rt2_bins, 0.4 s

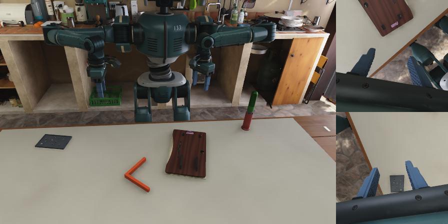R 371 -299 1062, 0 0 -100, 100 -1 0, 54. L 327 151 1057, 0 0 -100, -85 -53 0, 66. Base. Camera 1277 -111 1543, -83 10 -55, 10 99 2

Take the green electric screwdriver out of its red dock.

0 128 128 128 128 128 128 131 125 148 128 128 128 142 102 128 128 128
